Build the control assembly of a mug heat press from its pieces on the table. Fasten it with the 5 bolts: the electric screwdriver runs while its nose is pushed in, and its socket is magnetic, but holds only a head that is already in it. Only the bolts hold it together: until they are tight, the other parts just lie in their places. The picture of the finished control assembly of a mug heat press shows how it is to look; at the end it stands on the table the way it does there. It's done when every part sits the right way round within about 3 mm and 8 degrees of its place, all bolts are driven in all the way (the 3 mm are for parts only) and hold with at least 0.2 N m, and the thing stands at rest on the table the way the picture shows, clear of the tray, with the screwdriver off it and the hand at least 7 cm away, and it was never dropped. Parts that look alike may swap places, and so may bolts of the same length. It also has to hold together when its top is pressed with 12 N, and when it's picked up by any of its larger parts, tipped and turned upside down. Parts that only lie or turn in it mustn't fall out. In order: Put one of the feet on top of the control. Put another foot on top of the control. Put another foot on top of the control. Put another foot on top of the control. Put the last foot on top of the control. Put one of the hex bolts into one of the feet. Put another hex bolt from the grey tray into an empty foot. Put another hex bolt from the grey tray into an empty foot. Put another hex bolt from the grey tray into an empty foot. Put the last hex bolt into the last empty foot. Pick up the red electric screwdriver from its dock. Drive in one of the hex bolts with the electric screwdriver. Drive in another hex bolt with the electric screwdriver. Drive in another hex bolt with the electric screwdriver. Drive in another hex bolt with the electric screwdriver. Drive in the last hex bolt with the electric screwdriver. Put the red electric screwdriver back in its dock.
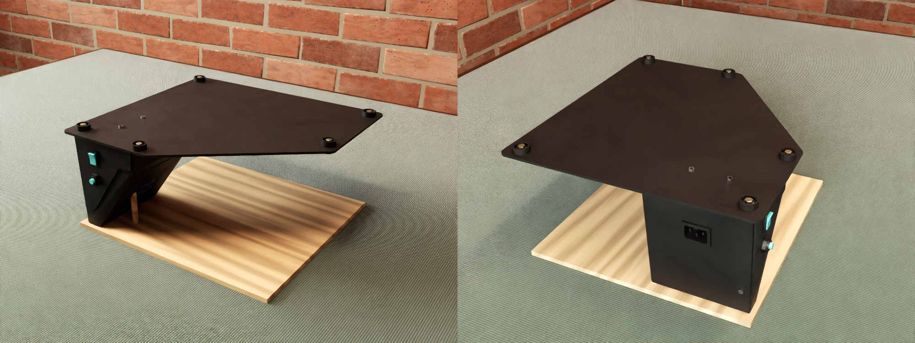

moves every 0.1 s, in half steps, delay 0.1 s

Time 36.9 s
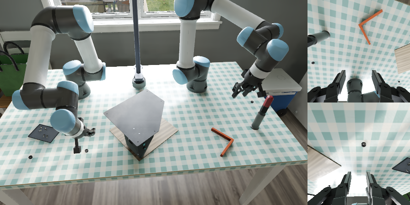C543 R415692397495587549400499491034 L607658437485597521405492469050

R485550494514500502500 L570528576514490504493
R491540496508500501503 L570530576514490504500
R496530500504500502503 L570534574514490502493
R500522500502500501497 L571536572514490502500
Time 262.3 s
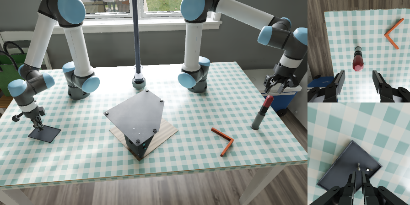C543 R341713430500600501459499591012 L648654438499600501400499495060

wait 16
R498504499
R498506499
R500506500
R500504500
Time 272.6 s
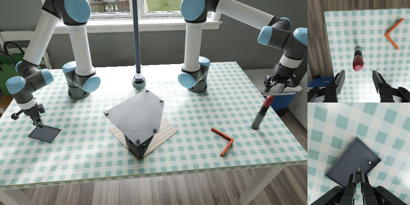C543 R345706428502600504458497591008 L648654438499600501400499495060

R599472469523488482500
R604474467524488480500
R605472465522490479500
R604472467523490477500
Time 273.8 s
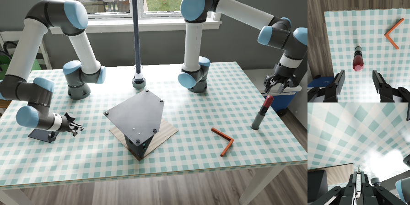C543 R411687407534578552432482571008 L648654438500600501400500495060

R605472465521494472500
R602474466521494472500
R603474464521494472500
R605474465521494472500
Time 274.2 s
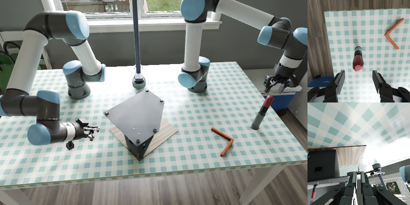C543 R433681400543563565425485564008 L648654438500600501400500495060

R602476466521496472500
R605474465521496472500
R605472465521496472500
R601476468520498474500
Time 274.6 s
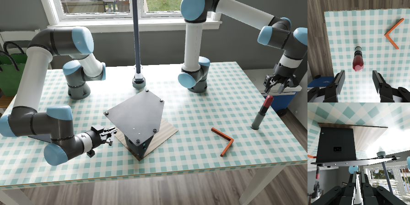C543 R455674392550544575420491559008 L648654438500600501400500495060

R597480468519498476500
R580494471516498479500
R561512481512500483500
R533524488
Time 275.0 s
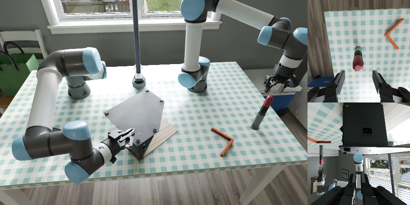C543 R476670385553527580417498556008 L648654438500600501400500495060

R513530495504502495500
R502524496
R500516500
R500506500
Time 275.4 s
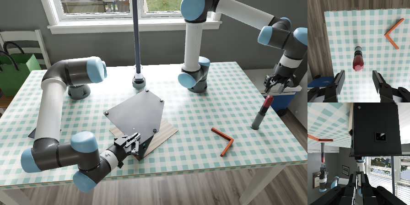C543 R480675384555521581417499556008 L648654438499600501400499494060

hold
hold
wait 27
R500502500
R498504499
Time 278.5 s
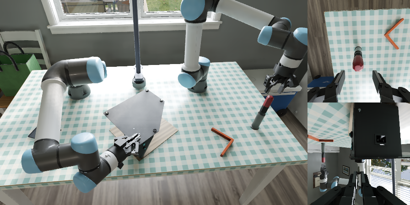C543 R480676384555521581418500557008 L648654438499600501400499495060

R498504499499500497500
R500504500
R500504500
R500504500
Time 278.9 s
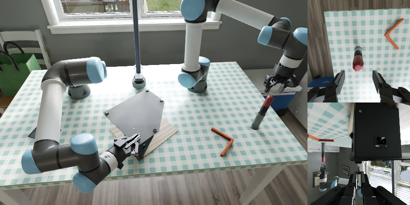C543 R480677384555521580418501557008 L648654438499600501400499495060

R500504500
R500504500
hold
hold
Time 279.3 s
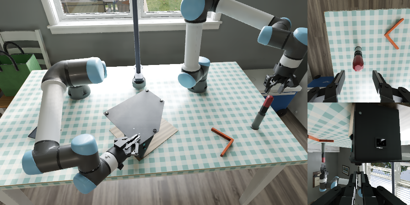C543 R480678384555521580418501557008 L648654438499600501400499495060

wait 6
R500502500502500501500
R500502500503500499500
hold
R500502500
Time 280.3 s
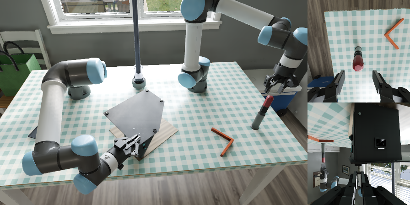C543 R480678384555520581418500557008 L648654438499600501400499495060

hold
R500502500
R500502500
hold
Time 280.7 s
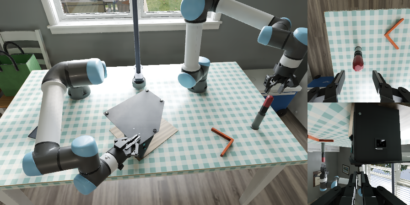C543 R480678384556520581418501557008 L648654438499600501400499495060

R500502500
hold
R500502500
hold
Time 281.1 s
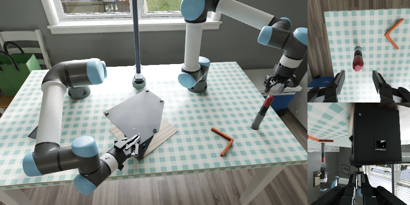C543 R480679384556520581418501557008 L648654438499600501400499495060

R500502500
hold
R500502500
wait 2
R500502500
hold
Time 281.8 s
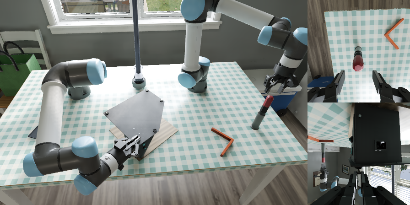C543 R480679384556520581418501557008 L648654438499600501400499495060

hold
R500500500
R500502500
hold
R500502500
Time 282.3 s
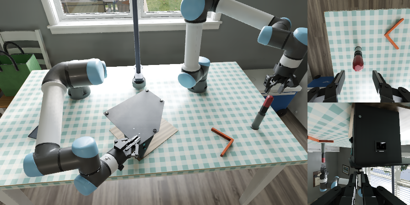C543 R480680384556520581418501557008 L648654438499600501400499495060

hold
R500502500
hold
hold
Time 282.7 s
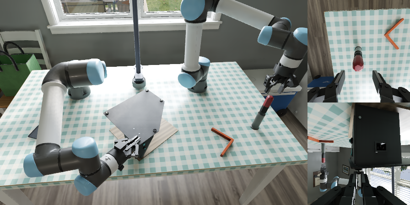C543 R480680384556520581418501557008 L648654438499600501400499495060

R500502500
hold
hold
R500500500
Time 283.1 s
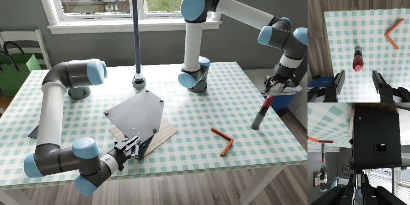C543 R480680384556520581418501557008 L648654438499600501400499495060

R500502500
hold
R500502500
hold
R500502500
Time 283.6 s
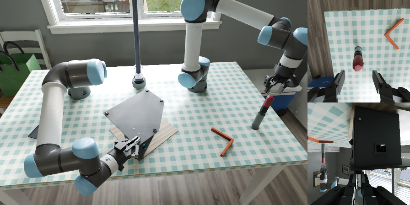C543 R480681384556520581418501557008 L648654438499600501400499495060

hold
R500502500
hold
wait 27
R500502500500500500516
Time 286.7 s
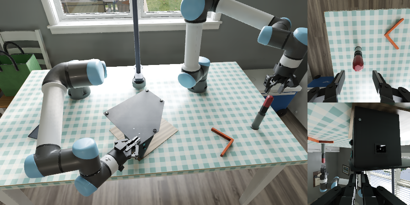C543 R480681384556520581418501557008 L648654438499600501400499495060

hold
hold
hold
R500494500
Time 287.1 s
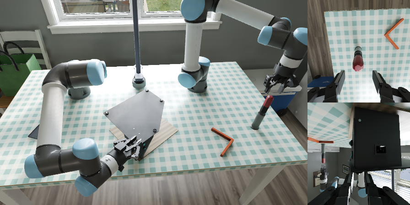C543 R480682384556520581418501557024 L648654438499600501400499495060

R500478500
R493468501500500504500
R467474510501502513500
R444490519502504520500
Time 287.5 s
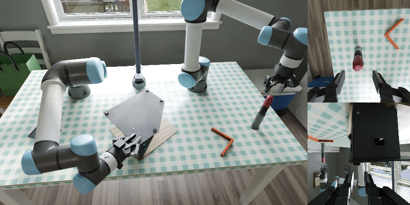C543 R478677384555521581418498557024 L648654438499600501400499495060

R433502523502506529500
R433512523503508534500 L500500500
R433514523500510535500
R433514523499510537503
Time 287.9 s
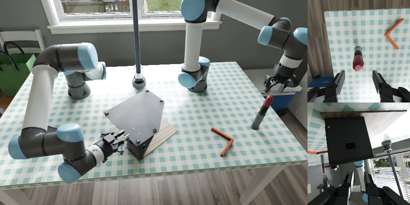C543 R464678389554531578423479561024 L648654438499600501400499495060

R434514522500512539500
R435514520499512537496
R434514522499514537500
R434512522499514537500
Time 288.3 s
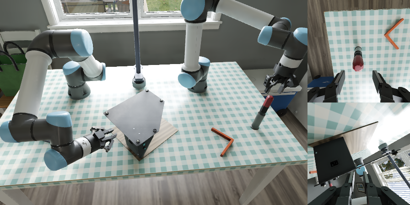C543 R449681394551545574438459567022 L648654438499600501400499495060

R436512522498516534500
R436514522498516534500
R436514522498518534500
R434514522498518534503
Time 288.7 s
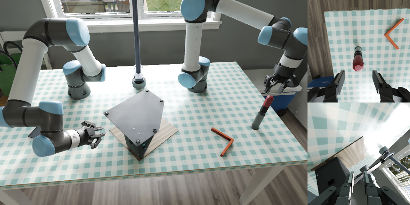C543 R435685399547557567460446574021 L648654438499600501400499495060

R435512520498518534500
R435514520499520532497
R434514522497522532500
R436514522495522531500
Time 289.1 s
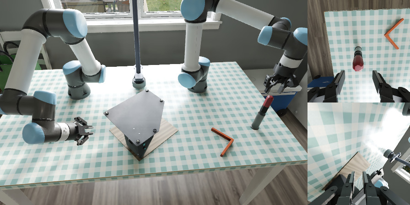C543 R420688404541568560487439578019 L648654438499600501400499495060

R436514522495522531500
R434514522495524531500
R434514522496524529500
R434514522494526528497
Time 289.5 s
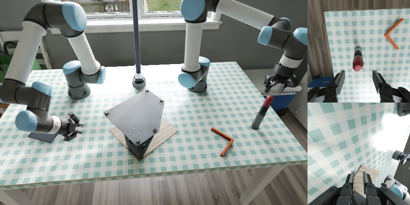C543 R406691408535579551515442580019 L648654438499600501400499495060

R434514522494526528500
R434512522495526526500
R434514522493526525500
R434514522493528525500
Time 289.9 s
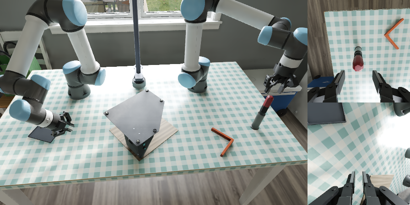C543 R391694413529586541542450576016 L648654438499600501400499495060

R434514522491528525500
R435514520492528523503
R437514520492530523500
R436514522490530522496
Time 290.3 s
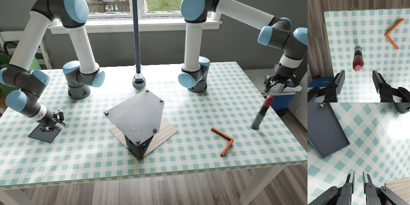C543 R376697418521593531566463566018 L648654438499600501400499495060

R434514522489528521500
R435514520489530519500
R435514520489532519500
R435512520488532517500
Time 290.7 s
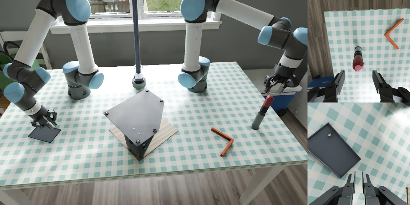C543 R362701423513597520584479550014 L648654438499600501400499495060

R434512522487532516500
R434514522487530516500
R431516523487530514500
R432520521488528512500
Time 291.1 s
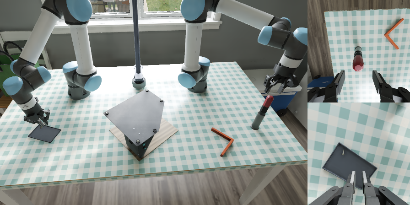C543 R347704428505600508595493529014 L648654438499600501400499495060

R445526517491520511500
R460532513494514508500
R480532506
R496528500
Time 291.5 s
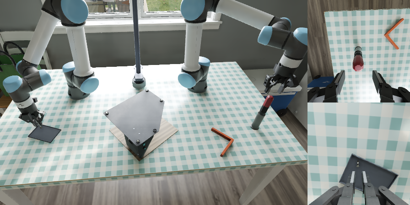C543 R337710431500600501599500514014 L648654438499600501400499495060

R501520498
R501512498
hold
hold
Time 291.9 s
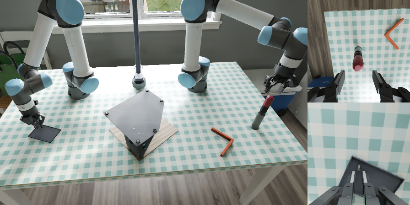C543 R336713431500600501599500515014 L648654438499600501400499495060

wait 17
R500502500
R499504502
hold
R500502500
